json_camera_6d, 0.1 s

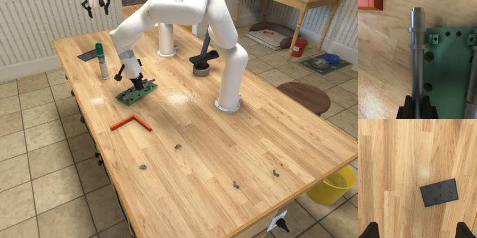R -480 -631 1489, 0 75 66, -82 38 -43, 89. L -206 -173 1266, 30 85 42, -73 -8 68, 14. Camera 771, 0 -76 -66
{"right": {"position": [-0.480, -0.631, 1.489], "rotation": [0.570, 0.539, -0.620, -0.821, 0.376, -0.429], "gripper": 0.089}, "left": {"position": [-0.206, -0.173, 1.266], "rotation": [-0.620, 0.513, -0.594, -0.725, -0.084, 0.684], "gripper": 0.014}}

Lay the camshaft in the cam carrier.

{"right": {"position": [-0.480, -0.631, 1.489], "rotation": [0.570, 0.539, -0.620, -0.822, 0.376, -0.429], "gripper": 0.089}, "left": {"position": [-0.208, -0.170, 1.272], "rotation": [-0.623, 0.505, -0.597, -0.724, -0.085, 0.684], "gripper": 0.000}}
